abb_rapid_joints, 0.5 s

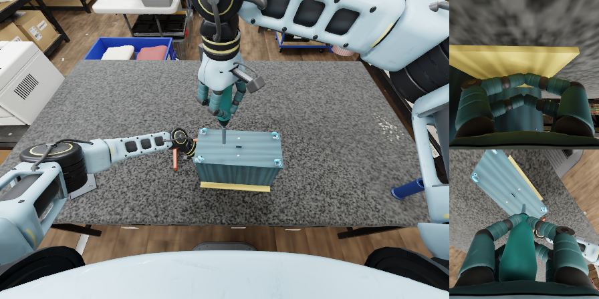R joints 104 16 -84 95 -78 98 126, 423 7 1139, 5 0 -100, -70 71 -3, 5, tips 22 -11 128, 19 11 128, -19 4 126, -19 -8 127. L joints 58 29 -98 71 -62 38 11, 463 22 775, -5 -67 -74, 100 -6 0, 0, tips 19 6 108, 19 -6 107, -19 -6 108, -19 6 108. Torso joints 751. Base. Head 0 58. Camera 124 1 1437, 53 0 -85, 0 -100 0
T_ROB_R: MoveAbsJ [103.8,16.1,-83.7,94.9,-78.5,98.2,125.6], vmax, fine, tool0;
T_ROB_R: g_MoveTo 5.1;
T_ROB_R: Set_thumb [22.5,-10.7,128.0];
T_ROB_R: Set_index [18.6,10.6,128.3];
T_ROB_R: Set_middle [-18.6,3.9,125.8];
T_ROB_R: Set_ring [-18.6,-8.2,127.2];
T_ROB_L: MoveAbsJ [58.1,29.3,-98.0,70.7,-61.6,38.0,11.2], vmax, fine, tool0;
T_ROB_L: g_MoveTo 0.0;
T_ROB_L: Set_thumb [18.6,6.2,107.9];
T_ROB_L: Set_index [18.6,-5.6,107.4];
T_ROB_L: Set_middle [-18.6,-6.1,107.7];
T_ROB_L: Set_ring [-18.6,5.8,107.8];
Set_torso [751.4];
Set_base [0.0,0.0,0.0];
Set_head [0.1,58.1];

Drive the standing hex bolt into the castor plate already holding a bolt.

T_ROB_R: MoveAbsJ [104.9,8.9,-83.4,90.0,-77.9,98.3,128.2], vmax, fine, tool0;
T_ROB_R: g_MoveTo 0.0;
T_ROB_R: Set_thumb [18.4,8.1,117.8];
T_ROB_R: Set_index [18.6,-20.3,107.3];
T_ROB_R: Set_middle [-18.6,-19.8,109.2];
T_ROB_R: Set_ring [-18.6,18.3,109.1];
T_ROB_L: MoveAbsJ [58.0,29.4,-98.0,70.8,-61.6,37.9,11.1], vmax, fine, tool0;
T_ROB_L: Set_thumb [18.6,4.2,106.5];
T_ROB_L: Set_index [18.6,-1.5,104.9];
T_ROB_L: Set_middle [-18.6,-2.3,104.8];
T_ROB_L: Set_ring [-18.6,2.3,104.8];
